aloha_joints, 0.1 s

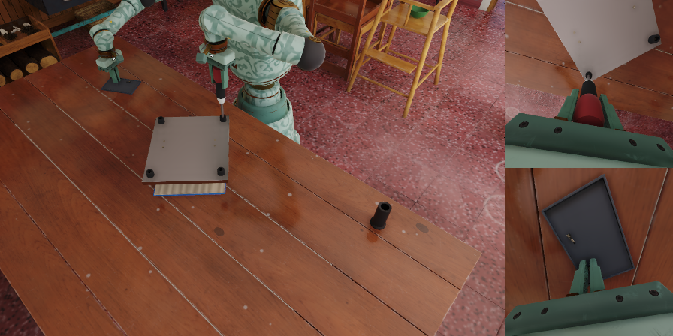R joints 82 37 -82 69 -133 97 -117, 599 -283 15, -1 0 -100, 87 49 -1, 6. L joints 118 71 -87 124 -121 128 24, 403 314 260, 0 0 -100, 25 -97 0, 37. Torso joints 245. Base. Camera 896 1224 972, -38 -56 -74, -82 57 -1
[2.061, 1.235, -1.520, 2.158, -2.104, 2.232, 0.414, 0.34, 1.429, 0.652, -1.425, 1.209, -2.322, 1.699, -2.042, 0.06, 0.245, 0.000, 0.000, 0.000]

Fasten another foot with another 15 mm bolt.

[2.048, 1.241, -1.520, 2.164, -2.106, 2.209, 0.424, 0.00, 1.447, 0.655, -1.429, 1.218, -2.320, 1.717, -2.044, 0.03, 0.245, 0.000, 0.000, 0.000]
